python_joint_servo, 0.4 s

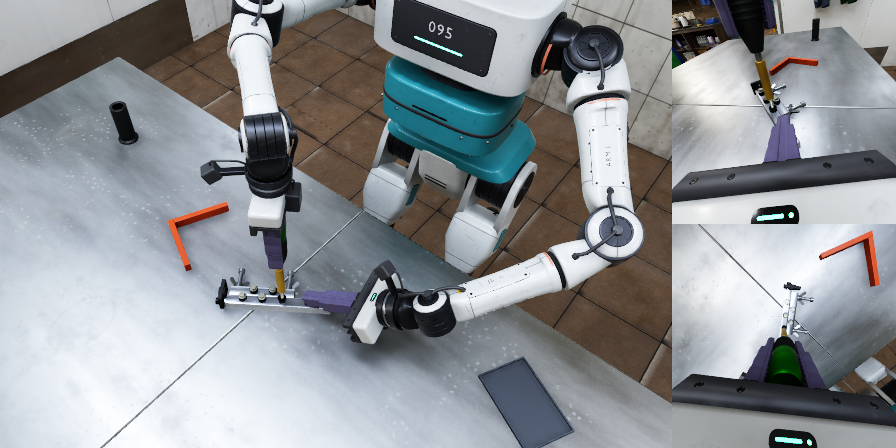R joints 99 4 -99 53 -78 89 -74, 573 -35 937, 0 0 -100, -85 -53 0, 36. L joints 58 36 -83 74 -44 37 -84, 543 11 796, 15 -87 -46, -98 -18 0, 0. Torso joints 327. Base. Camera 1000 405 1723, -52 -38 -76, -60 80 1
right.servo_j([1.725, 0.071, -1.720, 0.921, -1.367, 1.560, -1.295])
right.gripper.move(0.036)
left.servo_j([1.018, 0.625, -1.448, 1.297, -0.771, 0.652, -1.462])
left.gripper.move(0.000)
torso.move(0.327)
base.move(0.000, 0.000, 0.000)

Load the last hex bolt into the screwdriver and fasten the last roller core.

right.servo_j([1.723, 0.075, -1.721, 0.930, -1.369, 1.557, -1.291])
right.gripper.move(0.000)
left.servo_j([1.018, 0.626, -1.448, 1.299, -0.771, 0.651, -1.461])
